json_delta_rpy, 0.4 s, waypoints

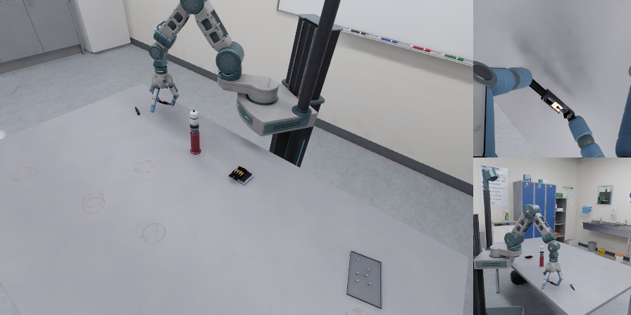R 484 -265 48, 0 1 -100, 74 -67 0, 67, tips 0 -43 157, 114 0 146, 0 43 157, -114 0 146. Base. Camera 633 988 785, -32 -67 -67, -93 37 7

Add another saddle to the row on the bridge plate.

{"arm": {"position": {"x": -18.5, "y": 55.5, "z": 132.4}, "rotation": {"roll": 0.1, "pitch": -0.2, "yaw": 1.1}, "grip": 0.32, "thumb": {"thumb_x": 0.0, "thumb_y": 2.8, "thumb_z": -1.1}, "index": {"index_x": -0.4, "index_y": 0.0, "index_z": 0.3}, "middle": {"middle_x": 0.0, "middle_y": -3.6, "middle_z": -1.2}, "ring": {"ring_x": 0.4, "ring_y": 0.0, "ring_z": 0.3}}}
